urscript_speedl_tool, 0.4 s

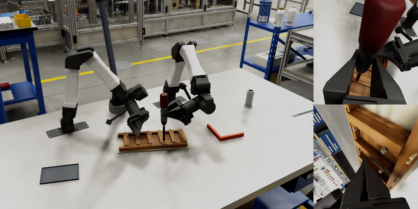R -72 828 1233, 47 57 -67, -20 81 55, 0. L 50 696 1217, -86 39 -33, -35 2 94, 29. Camera 873, 1 48 88, 100 -2 0

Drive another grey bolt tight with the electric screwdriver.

speedl(in_tool([0.000, 0.000, 0.000, 0.00, 0.00, 0.00]), a=5) # right
rq_move(255) # right
speedl(in_tool([0.000, 0.003, 0.000, -0.03, 0.00, 0.03]), a=5) # left
rq_move(190) # left
